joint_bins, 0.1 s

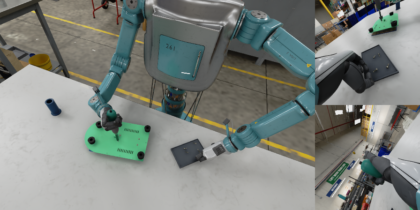R joints 19 13 -13 80 130 -55 0, 498 -75 985, -17 89 42, 98 19 -1, 0, tips 65 96 79, 21 34 79, 5 30 63. L joints 92 57 -139 102 -64 -1 160, 403 243 767, -16 -22 -96, -82 58 0, 1, tips 18 -35 106, 18 -58 108, 6 -43 74. Torso joints 311. Base. Camera 790 129 1490, -61 -19 -77, -38 92 7

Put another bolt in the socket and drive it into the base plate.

128 128 128 128 128 128 128 0 128 128 128 128 128 128 128 128 128 128 128 128 128 128 128 128 2 128 128 128 128 128 128 128 128 128 128 128 128 128
